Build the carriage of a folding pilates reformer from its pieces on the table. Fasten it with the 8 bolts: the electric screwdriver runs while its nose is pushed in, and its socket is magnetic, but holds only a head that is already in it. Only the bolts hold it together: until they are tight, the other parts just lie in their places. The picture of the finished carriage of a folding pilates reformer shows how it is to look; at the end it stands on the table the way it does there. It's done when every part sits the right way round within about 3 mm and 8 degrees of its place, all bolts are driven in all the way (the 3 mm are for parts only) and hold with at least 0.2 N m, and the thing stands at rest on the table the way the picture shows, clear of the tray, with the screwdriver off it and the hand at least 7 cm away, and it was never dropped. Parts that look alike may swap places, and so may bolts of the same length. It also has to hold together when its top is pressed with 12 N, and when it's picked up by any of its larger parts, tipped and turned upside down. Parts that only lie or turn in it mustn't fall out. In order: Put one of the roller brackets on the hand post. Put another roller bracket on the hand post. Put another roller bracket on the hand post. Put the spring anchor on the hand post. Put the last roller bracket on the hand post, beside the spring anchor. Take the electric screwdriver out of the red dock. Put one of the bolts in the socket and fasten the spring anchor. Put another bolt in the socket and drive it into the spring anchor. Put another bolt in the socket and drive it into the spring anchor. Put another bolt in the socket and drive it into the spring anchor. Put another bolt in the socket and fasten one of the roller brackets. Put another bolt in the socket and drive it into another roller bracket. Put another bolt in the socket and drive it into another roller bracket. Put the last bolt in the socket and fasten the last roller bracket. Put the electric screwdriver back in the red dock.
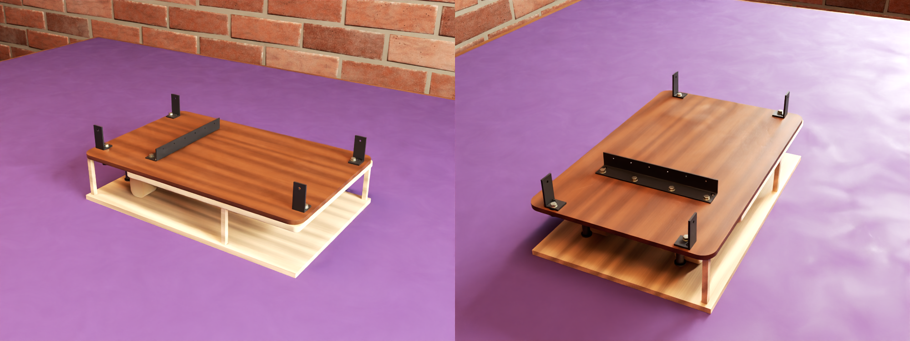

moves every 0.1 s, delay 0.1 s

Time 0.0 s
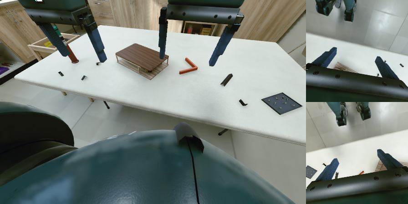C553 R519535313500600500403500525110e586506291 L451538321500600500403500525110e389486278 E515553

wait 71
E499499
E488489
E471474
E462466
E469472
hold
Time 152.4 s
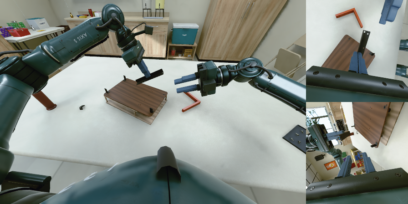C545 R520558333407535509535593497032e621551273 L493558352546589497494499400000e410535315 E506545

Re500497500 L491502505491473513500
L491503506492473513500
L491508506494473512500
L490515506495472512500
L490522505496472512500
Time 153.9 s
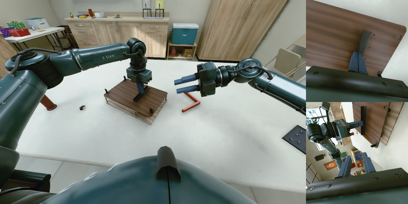C545 R520558333407536509535593497032e621551273 L483587359500600500587500451000e419534318 E506545

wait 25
L502501499
L505502497
L507504495
L508505495
L508505495
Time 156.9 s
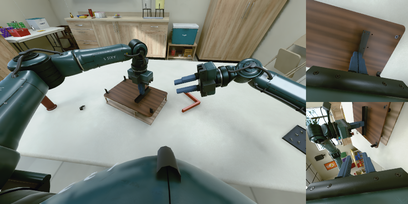C545 R520558333407535509535593497032e621551273 L484588358500600500587500451000e420535318 E506545

L506504497
L504503498
L502502499
L501502499
L500502500
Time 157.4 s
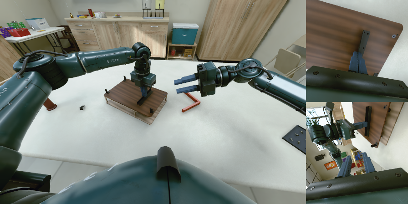C545 R520558333407536509535593497032e621551273 L487590356500600500587500451000e422535319 E506545

L500502500
L499502500
L500502500
hold
hold
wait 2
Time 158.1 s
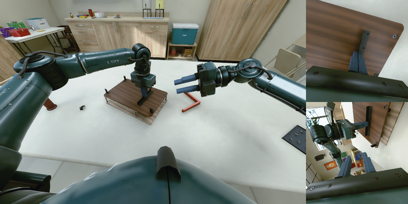C545 R520558333407536509535593497032e621551273 L487591356501600501587500451000e422536319 E506545

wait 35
L500502499500500500514
L500502499500500500510
hold
hold
L500499501
L500495501
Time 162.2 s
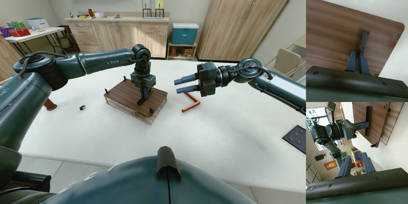C545 R520558333407536509535593497032e621551273 L487591356501600500587500451010e421536319 E506545

L499491500
L499486499
L497482499500499500518
L491482495500498500500
L484485490500497500500
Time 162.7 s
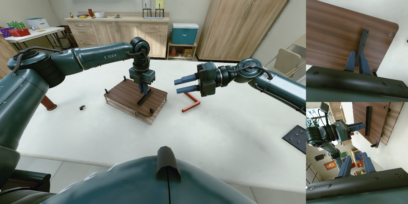C545 R520558333407535509535593497032e621551273 L486584356501600501588500452017e421533319 E506545

L475492484499495500500
L467498479499493500500
L462502476500492500500
L461504475500492500500
L460506478499492500500
